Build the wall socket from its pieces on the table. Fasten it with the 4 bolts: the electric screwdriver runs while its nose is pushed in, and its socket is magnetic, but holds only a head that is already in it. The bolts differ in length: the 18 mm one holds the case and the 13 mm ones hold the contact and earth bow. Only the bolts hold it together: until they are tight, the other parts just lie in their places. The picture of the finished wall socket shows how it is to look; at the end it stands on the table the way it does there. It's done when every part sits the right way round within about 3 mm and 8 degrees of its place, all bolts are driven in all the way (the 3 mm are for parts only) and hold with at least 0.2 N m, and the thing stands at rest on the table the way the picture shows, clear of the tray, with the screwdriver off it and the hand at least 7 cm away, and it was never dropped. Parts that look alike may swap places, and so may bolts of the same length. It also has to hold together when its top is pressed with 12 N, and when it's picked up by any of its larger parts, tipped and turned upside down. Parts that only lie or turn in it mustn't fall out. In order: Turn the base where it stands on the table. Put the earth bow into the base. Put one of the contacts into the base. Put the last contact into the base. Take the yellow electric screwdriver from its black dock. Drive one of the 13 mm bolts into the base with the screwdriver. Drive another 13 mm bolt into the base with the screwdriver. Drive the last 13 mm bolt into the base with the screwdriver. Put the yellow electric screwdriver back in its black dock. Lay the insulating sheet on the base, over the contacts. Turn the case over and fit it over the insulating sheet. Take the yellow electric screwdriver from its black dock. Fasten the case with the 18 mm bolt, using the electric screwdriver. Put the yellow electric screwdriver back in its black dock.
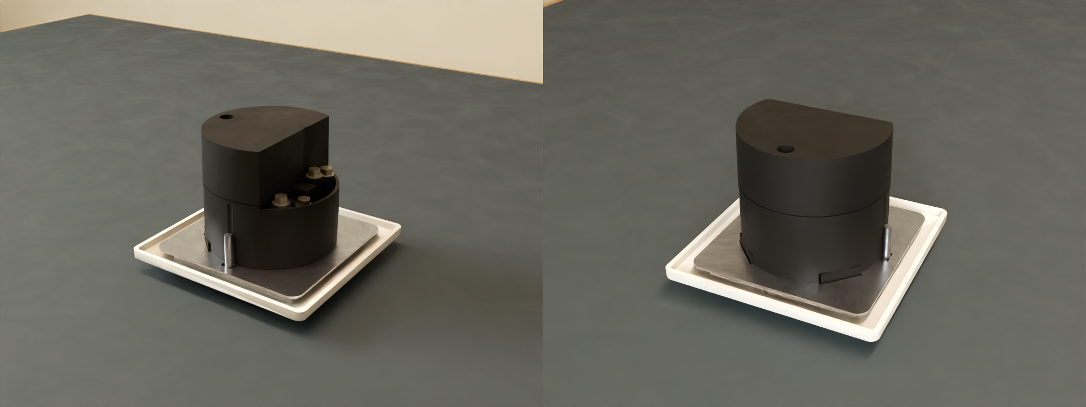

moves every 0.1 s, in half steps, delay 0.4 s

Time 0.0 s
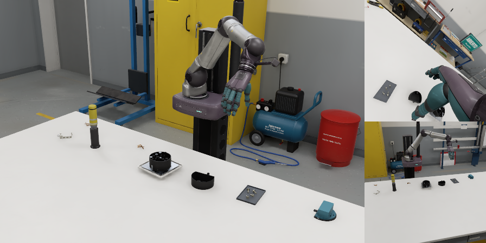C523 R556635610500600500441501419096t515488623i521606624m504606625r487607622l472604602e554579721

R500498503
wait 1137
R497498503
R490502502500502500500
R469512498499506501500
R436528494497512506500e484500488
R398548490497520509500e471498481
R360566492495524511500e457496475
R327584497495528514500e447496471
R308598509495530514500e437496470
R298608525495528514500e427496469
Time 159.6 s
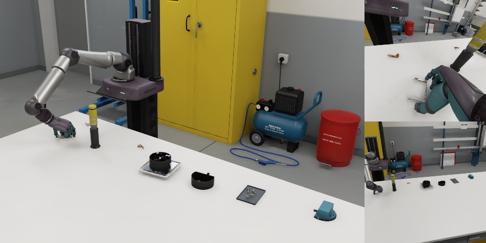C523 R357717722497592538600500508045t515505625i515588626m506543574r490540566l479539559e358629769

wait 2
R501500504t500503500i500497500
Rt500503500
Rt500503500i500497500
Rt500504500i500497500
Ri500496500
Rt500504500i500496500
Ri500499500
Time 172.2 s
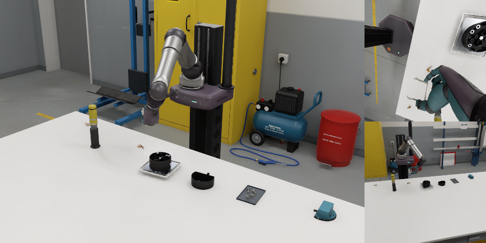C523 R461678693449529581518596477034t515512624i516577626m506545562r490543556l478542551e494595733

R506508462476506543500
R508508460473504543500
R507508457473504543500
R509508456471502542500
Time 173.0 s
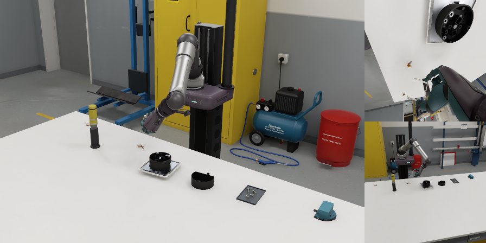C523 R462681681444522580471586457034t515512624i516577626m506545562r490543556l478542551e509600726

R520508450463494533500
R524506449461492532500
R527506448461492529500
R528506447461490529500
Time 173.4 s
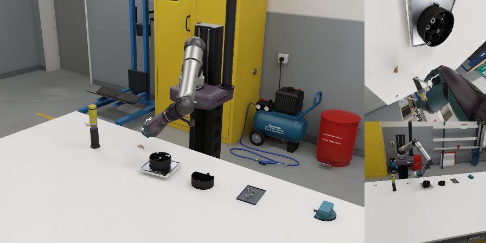C523 R464682672439523576453566442034t516512624i516577626m506545562r490543556l478542551e516604723

R531506444460490528500
R535506443458488526500
R540506441458486524500
R542506441458484521500
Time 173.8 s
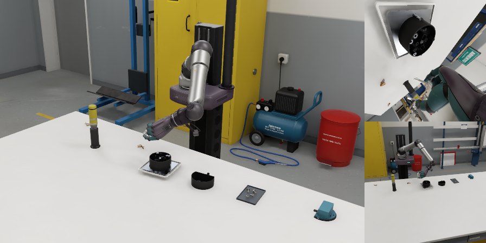C523 R468684662432527568445543428034t516512624i516577626m506545562r490543556l478542551e525607722

R545508444458482518500
R543512449459482517500
R539518457465484514500e535538495
R530524468473488511500
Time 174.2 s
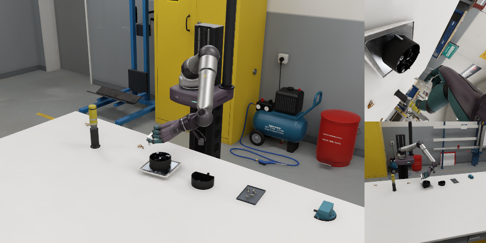C523 R473685652424531557446517418034t516512624i516577626m506545562r490543556l478542551e533613720

R522528477482492507500
R512526490
R506520497
hold
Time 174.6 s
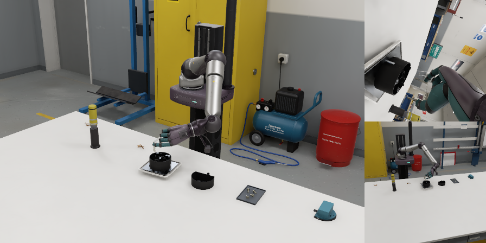C523 R479688643416535542453494412034t516512624i516577626m506545562r490543556l478542551e541618720

R500504503t503531493
hold
hold
hold
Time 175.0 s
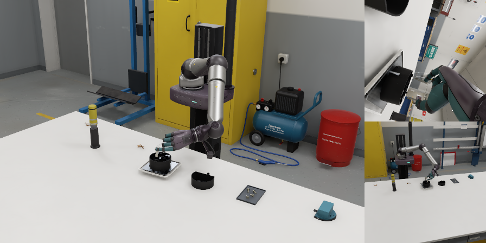C523 R481692641414535538455488411034t516512624i516577626m506545562r490543556l478542551e543623719

hold
hold
hold
Rt501531493
hold
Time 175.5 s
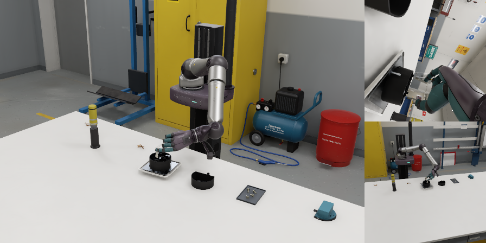C523 R482693641414535538455488411034t517512624i516577626m506545562r490543556l478542551e543624719

hold
hold
hold
hold
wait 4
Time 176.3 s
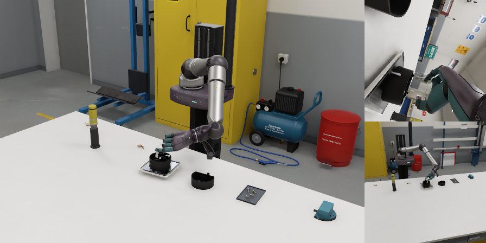C523 R481693641414535538455488411034t516512624i516577626m506545562r490543556l478542551e543624719

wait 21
R500500503503498500500
R500504503504498501500
R500510503507498501500
R500518503509498503500
R500522503
R500524503
R500520503
R500516503
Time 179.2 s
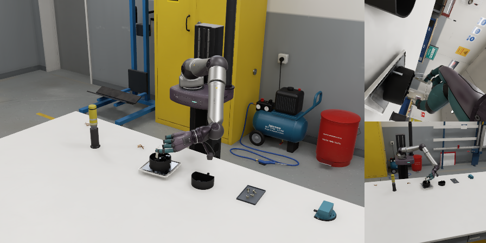C523 R482693641414534538456489411034t516512624i516577626m506545562r490543556l478542551e543624719

hold
hold
hold
hold
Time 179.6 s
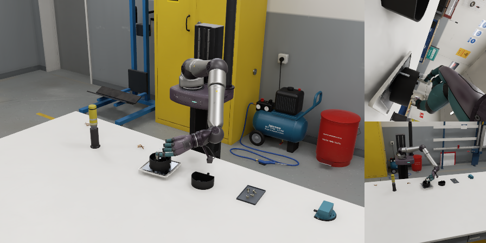C523 R482698641413532539457492410034t516512624i516577626m506545562r490543556l478542551e543627718

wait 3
R499500501
hold
R497504503
R499506504
R499508504
R500510503
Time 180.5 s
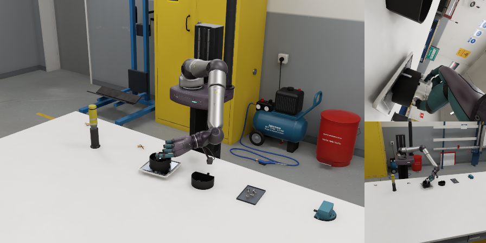C523 R482699641413532539457492410034t516512624i516577626m506545562r490543556l478542551e543628717

R500510503
R500510503
R500508503
hold
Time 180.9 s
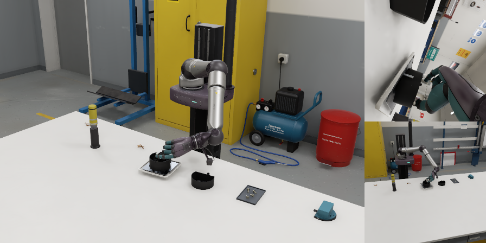C523 R481700641413532539457492410034t516512624i516577626m506545562r490543556l478542551e543629717

R500502503
hold
hold
hold
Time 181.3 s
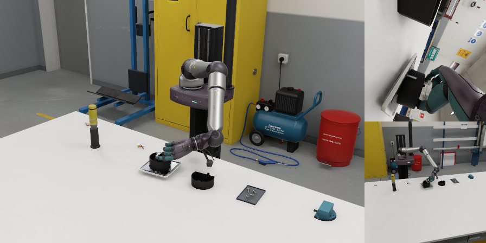C523 R482702641413532539457492410034t516512624i516577626m506545562r490543556l478542551e543630717

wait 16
Rt501531494
hold
Rt501531493
hold
hold
hold
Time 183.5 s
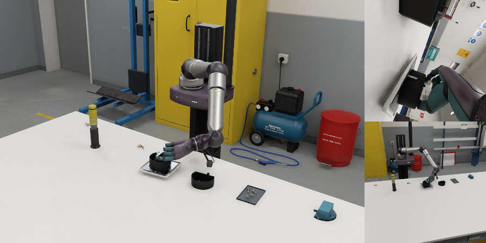C523 R482702641413532539457491410034t516512624i516577625m506545562r490543556l478542551e543631717

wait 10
Rt502523496i502478495
Rt500508499i500492499
Rt500499500i500501500
Rt500497500i501503500
Rt500495500i501505500
Rt500493500i501509500m500499505r500498504l500499504
Rt500495500i500510500m500498507l500499503
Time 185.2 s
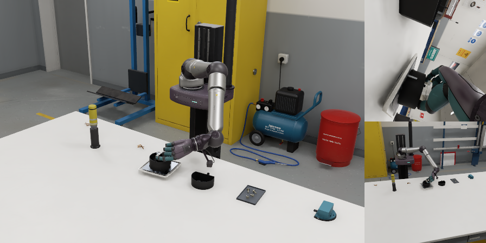C523 R482702641413532539457491410034t515512624i515578625m506545562r490543556l478542551e543631717

Ri500508500m500499508r500498507l501498506
Ri500505500m500500506r500500504l500500503
R500498503i500499500m500500505r500500504l500500503
R503496503i500497500l500500502
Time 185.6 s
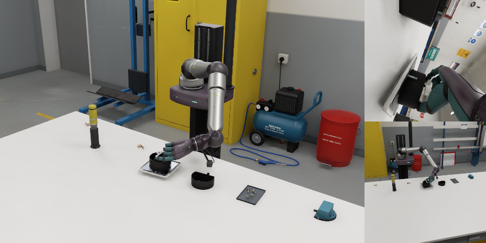C523 R482702641413532539457491410041t515508624i515583625m507545563r490543557l478541552e543631717

R506494500500500500500t502497500i500496500r500499503l501499503
R510492498t502500500i500499500
R515488495t501507500i500494500m500500499r499500500l501500500
R518486492t501512500i500490500m500500497r500500497l500500497
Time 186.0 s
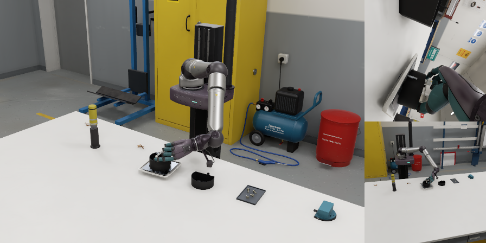C523 R482702641413532539457492410046t514507624i515591625m506543573r490541563l478540557e543631717

R522480491t500499500i500501500m500500501r500500501l500499500
R525476491500500500500i500505500m500500501l500500501
R527474492t498492500r500500502
R525474491t497495500
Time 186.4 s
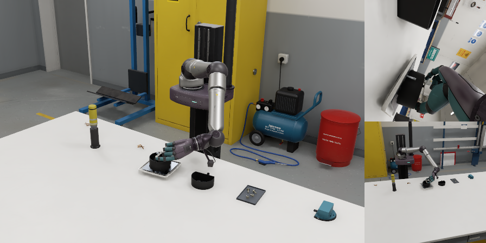C523 R483701640413532539457492410043t515507624i515587625m506543574r490540566l479539560e543631717

R520480494t499499500
R514486497
R508492500t500502500
hold
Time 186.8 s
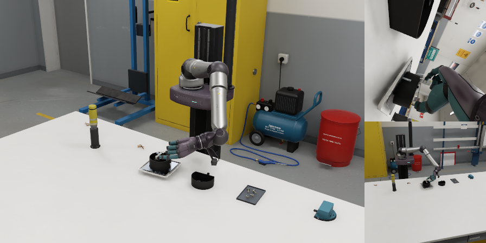C523 R487698638413532539457492410043t516507625i515587626m506543574r490540566l479539559e544630717

hold
hold
hold
hold
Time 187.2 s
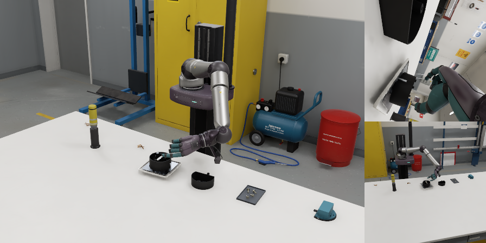C523 R490696637413532539457492410045t515505625i515587626m506543574r490540566l479539559e545630717

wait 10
R500496503t500507500i499492500
R500488503t500510500i499488500
R500482503499500499500t500510500i500489500
R497474503497500494500t500509500i500488500
R494470506497500489500t500509500i500487500
R490470507493500482500t500509500i500494500
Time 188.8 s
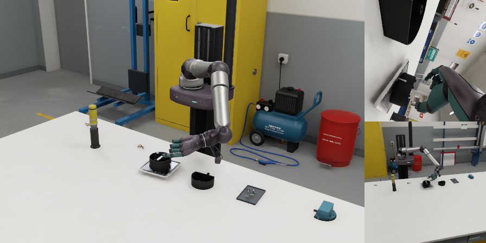C523 R490696637413532539457492410038t515510625i515583626m506543574r490540566l479539559e545630717

R486472509489500473500i500496500
R483482509486498465500t501509498i502488497m500500499r500500499l500500499
R480488512483498459500t502519494i504477492m500500497r500500497l500500497
R479494513483498457500t502524492i504475490m500500497
